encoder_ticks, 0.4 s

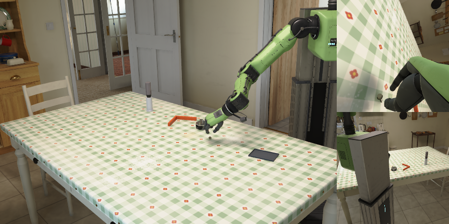R joints 0 47 78 -89 53, 318 -614 49, -52 -19 -83, 35 -94 0, 9, tips 15 29 125, 15 64 126, 6 43 74, -10 40 66. Torso joints 730. Base. Camera 1901 -617 686, -94 -12 -32, -11 99 -5
2048,2583,2931,1033,2646,9,15,29,125,15,64,126,6,43,74,-10,40,66,730,0,0,2048

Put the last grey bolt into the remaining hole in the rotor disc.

2044,2568,2876,1091,2685,9,15,29,125,15,64,126,6,43,74,-10,40,66,730,0,0,2048
